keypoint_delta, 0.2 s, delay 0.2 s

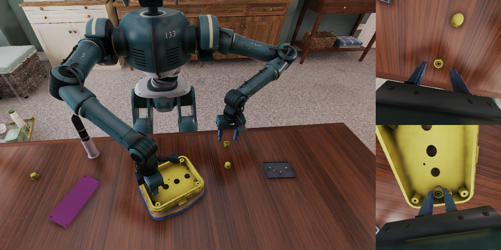R -124 639 361, 0 100 0, 55 0 -83, 25. L 174 648 609, 0 100 0, -100 0 -8, 58. Base. Camera 1462, 0 68 73, 100 0 0

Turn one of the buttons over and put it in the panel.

R501510500503500495497500505 L500500500
